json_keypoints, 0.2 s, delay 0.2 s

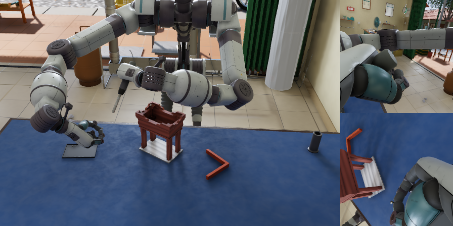R 694 -318 924, -87 39 -31, 48 50 -72, 0, tips 25 51 133, 28 66 134, 9 55 83. L 513 -210 1083, -73 -11 -67, 13 95 -30, 0, tips 48 -80 126, 30 -52 80, 8 -50 81. Base. Camera 1868 71 1803, -83 -7 -55, -8 100 0
{"right": {"points": [797.5, -365.2, 961.2, 688.8, -323.2, 931.0, 698.5, -313.3, 916.5], "thumb": [24.9, 50.8, 132.8], "index": [28.2, 65.9, 134.5], "middle": [9.0, 55.1, 83.5]}, "left": {"points": [600.7, -196.5, 1163.5, 514.1, -200.7, 1080.0, 511.5, -219.6, 1086.0], "thumb": [47.6, -80.0, 125.7], "index": [30.0, -51.9, 80.4], "middle": [8.0, -50.3, 80.7]}, "base": [0.0, 0.0, 0.000]}

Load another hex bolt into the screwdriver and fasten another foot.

{"right": {"points": [808.9, -348.0, 976.1, 698.4, -310.3, 946.5, 708.1, -295.6, 936.0], "thumb": [25.5, 54.4, 131.4], "index": [28.9, 61.7, 132.0], "middle": [8.9, 55.1, 83.4]}, "left": {"points": [599.9, -196.0, 1165.0, 514.0, -200.3, 1080.7, 511.4, -219.2, 1086.7], "thumb": [43.5, -88.2, 120.0], "index": [31.1, -57.9, 70.4], "middle": [8.0, -53.3, 74.7]}, "base": [0.0, 0.2, 0.000]}
